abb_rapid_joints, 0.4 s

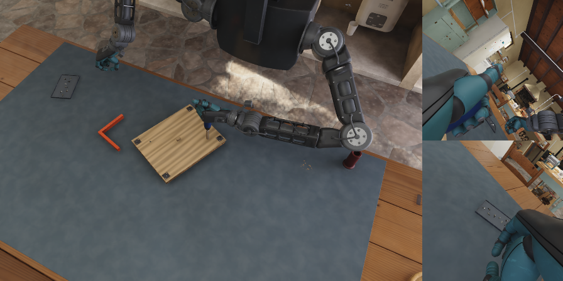R joints 19 131 -66 135 -142 44 -57, 259 -590 125, 0 0 -100, 41 -91 0, 3, tips 17 34 106, 18 60 108, 6 44 75, -10 40 66. L joints 51 43 -89 124 48 8 93, 302 -117 230, -50 -86 4, -87 50 -4, 0, tips 65 -96 79, 22 -37 73, 5 -37 74, -11 -35 73. Torso joints 305. Base. Camera 1002 276 1172, -49 -24 -84, -44 90 0
T_ROB_R: MoveAbsJ [19.2,130.6,-66.1,135.1,-141.8,43.6,-56.9], vmax, fine, tool0;
T_ROB_R: g_MoveTo 2.7;
T_ROB_R: Set_thumb [17.4,34.0,105.8];
T_ROB_R: Set_index [18.3,59.7,107.8];
T_ROB_R: Set_middle [6.4,43.7,74.5];
T_ROB_R: Set_ring [-9.6,40.5,65.7];
T_ROB_L: MoveAbsJ [50.6,42.7,-89.1,123.8,48.4,8.4,92.5], vmax, fine, tool0;
T_ROB_L: g_MoveTo 0.0;
T_ROB_L: Set_thumb [64.7,-96.0,79.4];
T_ROB_L: Set_index [21.6,-37.0,73.0];
T_ROB_L: Set_middle [4.7,-37.4,74.4];
T_ROB_L: Set_ring [-10.9,-35.1,72.5];
Set_torso [305.1];
Set_base [0.0,0.0,0.0];

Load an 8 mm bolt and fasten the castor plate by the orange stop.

T_ROB_R: MoveAbsJ [19.2,130.5,-66.1,135.0,-141.9,43.6,-56.8], vmax, fine, tool0;
T_ROB_R: g_MoveTo 2.5;
T_ROB_R: Set_thumb [17.4,33.8,105.9];
T_ROB_R: Set_index [18.2,59.8,107.8];
T_ROB_R: Set_middle [6.4,43.6,73.8];
T_ROB_R: Set_ring [-9.6,40.5,65.8];
T_ROB_L: MoveAbsJ [51.1,43.6,-82.3,129.1,51.9,1.5,93.6], vmax, fine, tool0;
T_ROB_L: Set_thumb [64.5,-96.1,79.3];
T_ROB_L: Set_index [21.6,-39.0,68.7];
T_ROB_L: Set_middle [4.8,-39.5,68.5];
T_ROB_L: Set_ring [-11.0,-36.6,68.8];
Set_base [0.1,0.0,0.0];
